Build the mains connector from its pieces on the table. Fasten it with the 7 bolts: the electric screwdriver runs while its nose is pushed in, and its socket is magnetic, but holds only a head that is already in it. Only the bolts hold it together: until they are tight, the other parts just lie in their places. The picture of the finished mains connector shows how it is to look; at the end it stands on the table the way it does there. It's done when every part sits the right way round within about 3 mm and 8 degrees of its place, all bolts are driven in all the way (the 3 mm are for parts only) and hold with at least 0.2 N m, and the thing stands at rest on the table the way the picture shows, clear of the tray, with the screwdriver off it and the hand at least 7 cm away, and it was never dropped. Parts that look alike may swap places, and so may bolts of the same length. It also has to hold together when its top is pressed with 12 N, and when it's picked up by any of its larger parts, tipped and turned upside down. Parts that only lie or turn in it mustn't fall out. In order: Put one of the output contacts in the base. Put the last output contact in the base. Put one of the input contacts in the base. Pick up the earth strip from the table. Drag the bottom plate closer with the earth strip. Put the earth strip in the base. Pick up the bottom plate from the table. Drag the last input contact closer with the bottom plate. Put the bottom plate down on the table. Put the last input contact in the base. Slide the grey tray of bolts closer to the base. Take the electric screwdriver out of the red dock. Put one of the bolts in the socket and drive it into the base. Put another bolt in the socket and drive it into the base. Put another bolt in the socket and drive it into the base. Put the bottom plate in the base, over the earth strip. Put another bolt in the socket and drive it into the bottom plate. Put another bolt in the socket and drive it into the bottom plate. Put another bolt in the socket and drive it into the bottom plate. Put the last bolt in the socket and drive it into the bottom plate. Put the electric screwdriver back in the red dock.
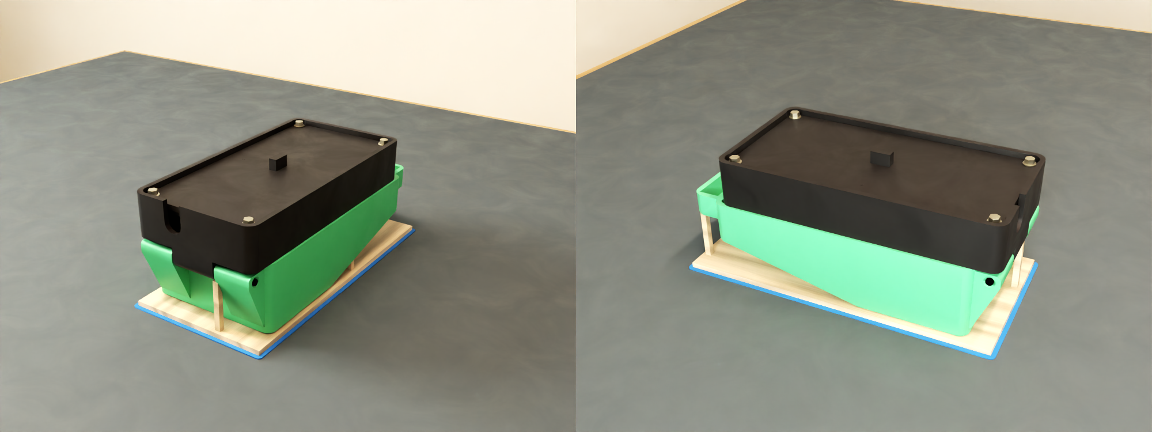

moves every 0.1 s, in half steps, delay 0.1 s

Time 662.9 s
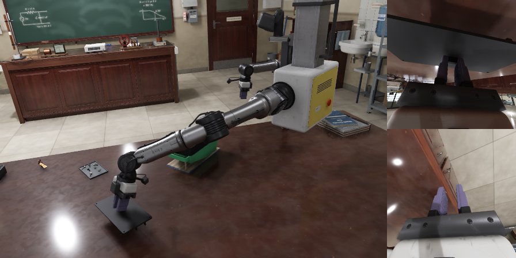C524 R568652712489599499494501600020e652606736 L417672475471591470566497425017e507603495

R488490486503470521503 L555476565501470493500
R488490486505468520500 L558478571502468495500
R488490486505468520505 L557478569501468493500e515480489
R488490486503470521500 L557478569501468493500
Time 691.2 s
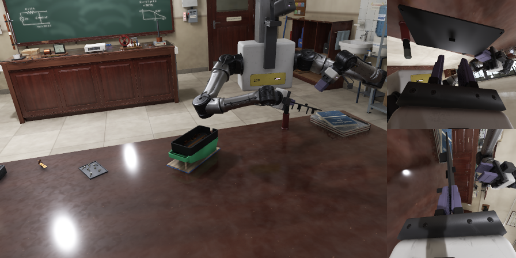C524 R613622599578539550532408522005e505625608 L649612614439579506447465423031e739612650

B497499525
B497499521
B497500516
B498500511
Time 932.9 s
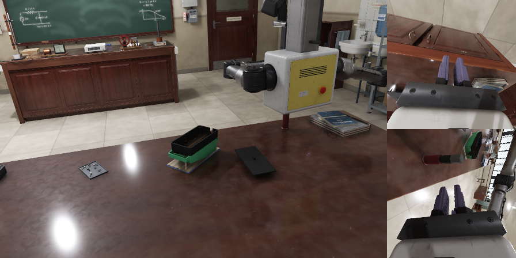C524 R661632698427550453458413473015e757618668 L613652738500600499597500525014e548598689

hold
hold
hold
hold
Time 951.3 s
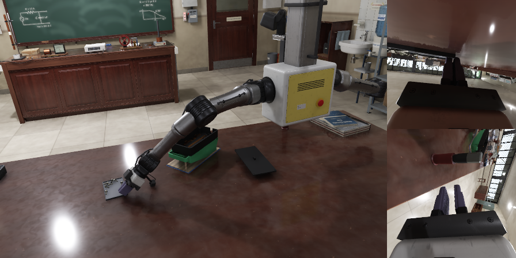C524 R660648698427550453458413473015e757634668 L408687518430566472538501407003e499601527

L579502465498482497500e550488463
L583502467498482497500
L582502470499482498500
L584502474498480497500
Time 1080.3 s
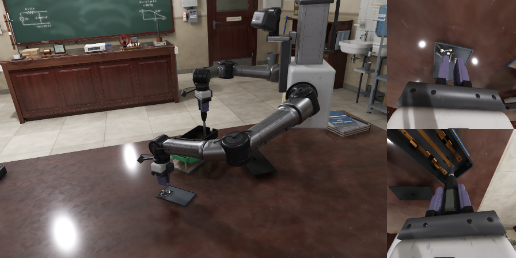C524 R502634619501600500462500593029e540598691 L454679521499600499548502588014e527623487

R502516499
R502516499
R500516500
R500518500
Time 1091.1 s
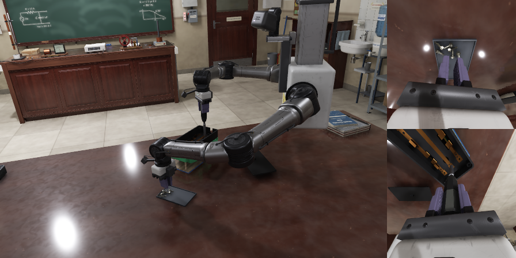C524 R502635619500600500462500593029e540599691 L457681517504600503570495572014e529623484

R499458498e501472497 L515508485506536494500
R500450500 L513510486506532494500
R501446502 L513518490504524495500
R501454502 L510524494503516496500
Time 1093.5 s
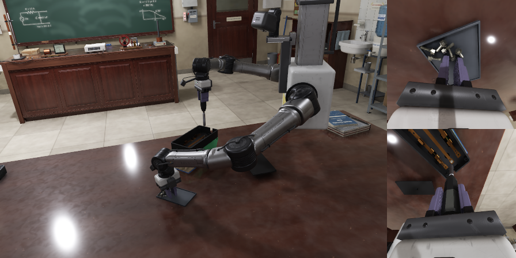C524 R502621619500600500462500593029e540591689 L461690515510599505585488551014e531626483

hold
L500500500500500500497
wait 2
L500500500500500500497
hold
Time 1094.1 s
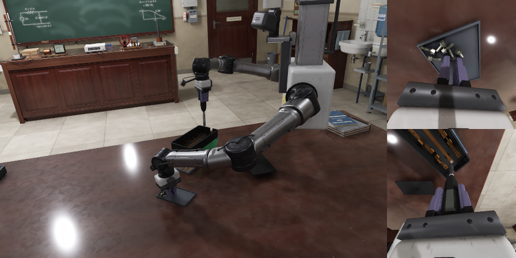C524 R502621619500600500462500593029e540591689 L461690515510599505585488551011e531626483

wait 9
L499498498
L501498497
L506496494
L512496489
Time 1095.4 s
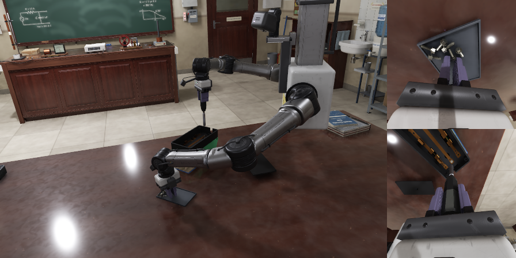C524 R502621619500600500462500593029e540591689 L462690514510599505585488551010e531626483

R500498500 L519496480
L526498472
L531502469
L533504468
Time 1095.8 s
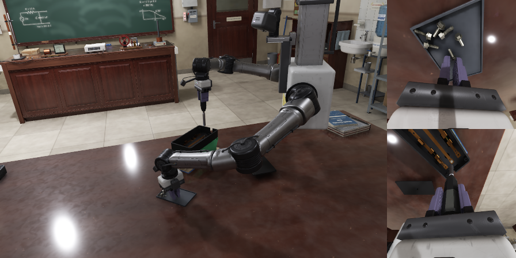C524 R502621619500600500462500593029e540591690 L467689509510599505585489551010e536625477

L525504475
L515502485500500500505
L506502494
hold
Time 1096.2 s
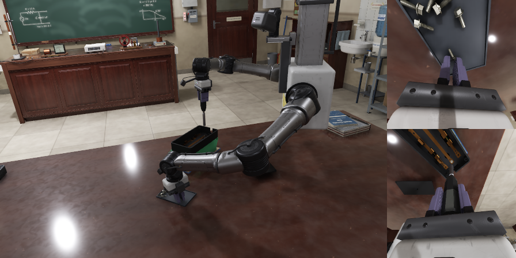C524 R502621619500600500462500593029e540591690 L470690505510599505585489551010e539625473

hold
hold
L498498497
L498490497
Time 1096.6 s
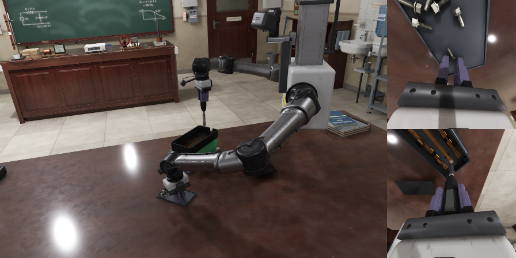C524 R502621619500600500462500593029e540591690 L471690506510599505585489551015e539625473

L495480498499494503500
L491470505497488504500
L488466511497478504500
L485468515496470505500
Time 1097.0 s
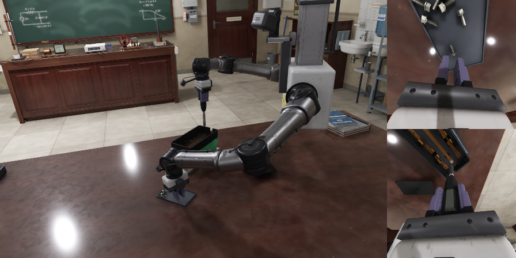C524 R502621619500600500462500593029e540591689 L469684506508600505581491559015e539623472

L483474519494466506500e490486506
L483482519494464506500
L482488517494464506500
L483492514492464507500
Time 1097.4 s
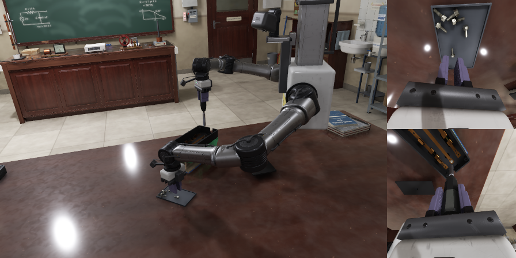C524 R502621619500600500462500593029e540591689 L466680510502600502563497578015e537621474

L486494512494470506500
L490496510497480504500
L492498507498488501500
L497500502
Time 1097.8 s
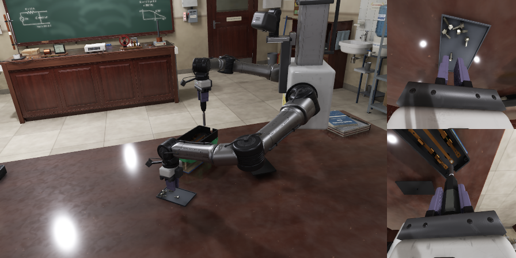C524 R502621619500600500462500593029e540591689 L464679512499600499550501587015e536621475

hold
hold
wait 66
L500502500500500500497
L500508500500498500509
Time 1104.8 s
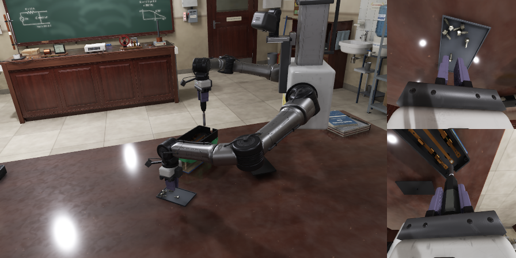C524 R502621619500600500462500593029e540591689 L463679512499600499549502587015e536621476

L500518500501494502500
L498530501501494502500
L500538500500494500497
L498532501
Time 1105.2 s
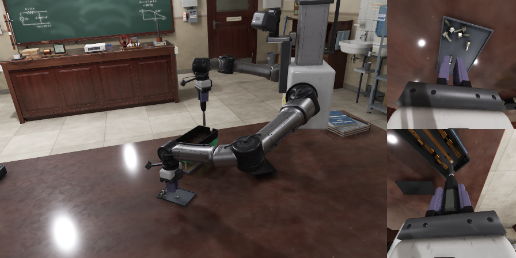C524 R502621619500600500462500593029e540591689 L463683512499600499546502589014e536623476

L498522501
L498510501500500500509
L500502500500500500497
hold
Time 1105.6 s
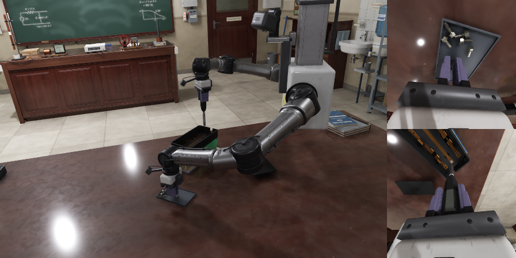C524 R502621619500600500462500593029e540591689 L463688512499600499545501589010e535625477

hold
hold
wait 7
L498502501
L499504503
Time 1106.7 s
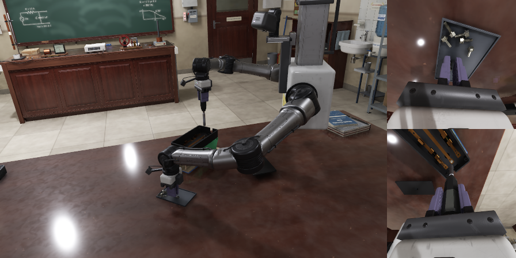C524 R502621619500600500462500593029e540591689 L463688512499600499545502589010e535625477

L499506503
L500508500
L500510500
L500510500
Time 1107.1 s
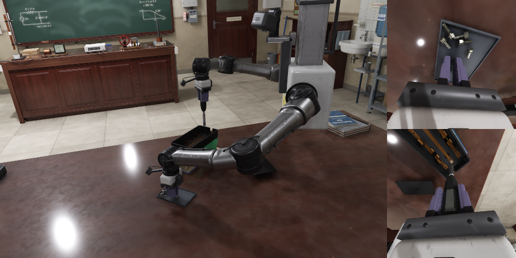C524 R502621619500600500462500593029e540591689 L463689512499600499545501589010e535626478

L500510500
L500508500
hold
hold
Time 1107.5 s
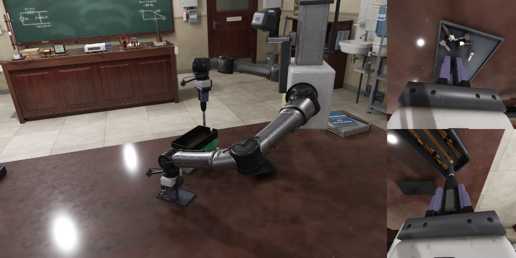C524 R502621619500600500462500593029e540591689 L463691512499600499545501589010e535626478

hold
hold
hold
L500500500500500500497
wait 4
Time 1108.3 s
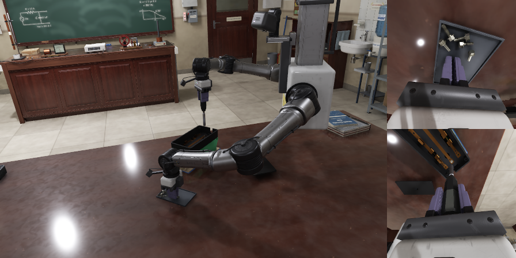C524 R502621619500600500462500593029e540591689 L463691512499600499545501589005e535626478

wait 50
R502494499500502500500 L500492500
R503486494498504501500 L500480500
R510478485498506501500 L503464501500498500500
R517474477497512502500 L506452503501496497500
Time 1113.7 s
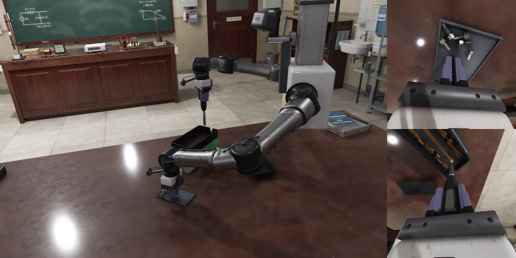C524 R503619619500600500464500593029e540590689 L463689512499600499545501589005e535626478

R524478468496516500500 L516452512501492490500
R526484465494518501500 L529464523503486485500e497482499
R527490462494518501500 L540478530504480479500
R529492461494520501500 L547486535506476474500
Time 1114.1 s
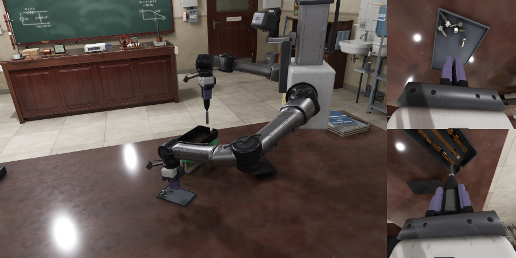C524 R507615612499600497474503596029e539588687 L467680515505600500539498592005e535622476

R530496460494520501500 L549492539507474471500
R530492460493520504500 L549492539505474472500
R529494461495520503500 L550492541505476472500
R529494461494520501500 L552492540507476471500
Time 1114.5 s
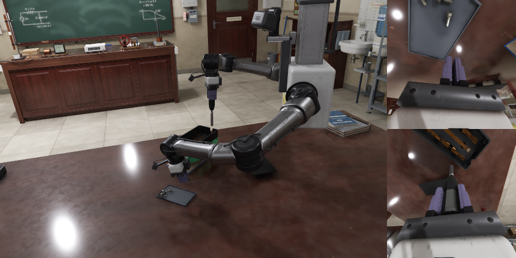C524 R513614604496600492488507599029e538587684 L477678522523597507520489597005e535622477

R530494460494520501500 L552492540507474471500
R529492461492520502500 L551490538504474470500
R528492459492520502500 L549488539505474472500
R526494460494520501500 L549490539505474472500e504504495
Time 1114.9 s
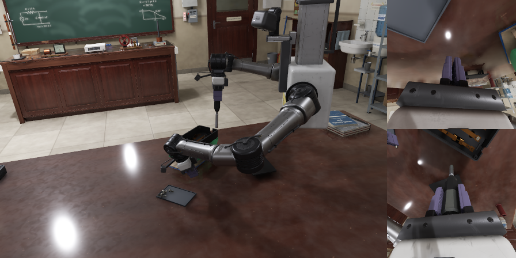C524 R520613594493599488505513599029e537585678 L489676532542589518495483598005e536625477

R529494461494520501500e497484474 L549490539507474471500
R530494460494520501500 L548488540507476471500
R529494461495520503500 L548488540505476472500
R529496461495518503500 L548490540505474472500
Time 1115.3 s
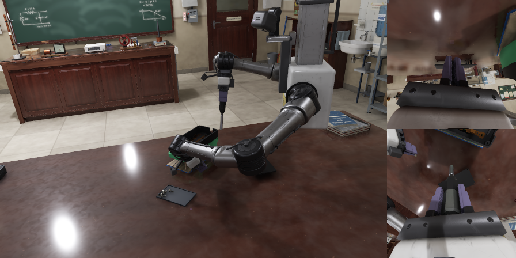C524 R527612586490598485519517597029e536582672 L500673541555578531473482595005e538626475

R527494462492518502500 L548490540505474472500
R527494462492520502500 L548490540507474471500
R523500467494518501500 L546488541508474473500
R518508474497512502500 L545488539506474474500
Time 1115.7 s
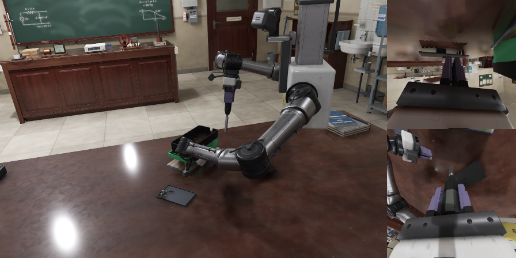C524 R532611579486597482531521593029e535580668 L509672548562566543455485588005e540628474

R510518481498508501500 L545488539505474472500
R501528486 L545490539507474471500
R495534491 L542490538506476474500
R494532494 L541488537506476474500
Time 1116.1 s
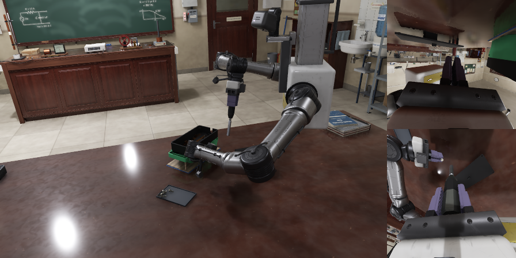C524 R534616574485597482537523590029e534582663 L520669558563549560434494575005e545631471

R495526496 L533490530503480477500
R496518497 L525494520503486485500e509498491
R497508499 L513496511502492492500
hold
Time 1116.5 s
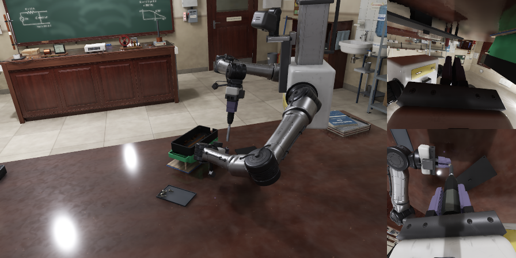C524 R533621573485597482537523590029e534585663 L526668563562539568425501567005e547632469

hold
R500500500
hold
hold
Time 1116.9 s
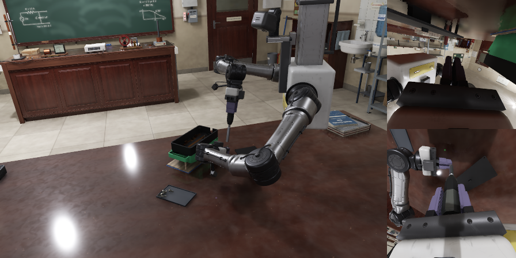C524 R533622573485597482537523590029e534585663 L527667564561538569424502565005e547632469

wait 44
L499496503498500501500
L498490505
L498486508497500504500
L497484506496500505500
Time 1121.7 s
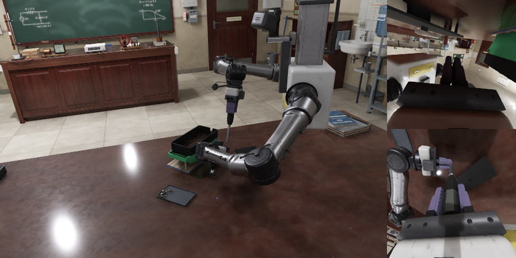C524 R533622573485597482537523590029e534585663 L527666565561539569424502566005e547631469

L498486505
L499490503
L501492502
R500498500 L501492502
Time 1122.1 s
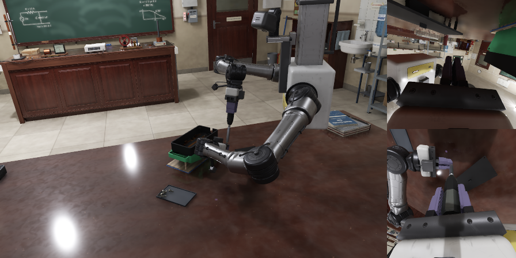C524 R533622573485597482537523590029e534585663 L526663566560542568424502565005e546630469

L501490502
L501486502
L501486502
L501488502
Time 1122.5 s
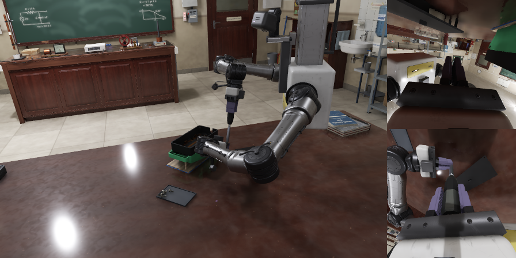C524 R533621573485597481537523590029e534585663 L527662566560542568424502565005e546629469

L500490500
L500492500
L501496502
hold
L499496503
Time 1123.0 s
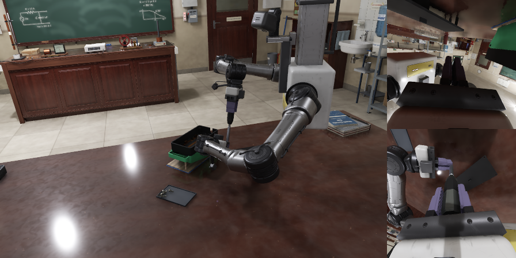C524 R533621573485597482537523590029e534585663 L527660566560542568424502565005e546629469

L499496503503500498500
L499496503511500491500
L504498503517500486500
L504498503522500481500
